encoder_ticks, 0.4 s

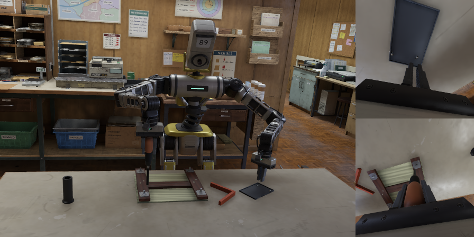R joints 83 39 -73 67 80 -100 26, 556 -282 985, -1 1 -100, 1 -100 -1, 34. L joints 43 49 -55 93 -119 88 -21, 446 283 801, 0 0 -100, -83 -56 0, 10. Torso joints 421. Base. Camera 1874 -374 1515, -95 15 -28, 14 99 6
2990,2486,1220,2806,2959,915,2346,34,2533,2602,1426,3106,691,3048,1813,10,421,0,0,2048

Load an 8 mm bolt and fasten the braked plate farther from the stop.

2986,2486,1220,2806,2957,919,2346,25,2536,2597,1417,3095,689,3039,1768,10,422,0,0,2048
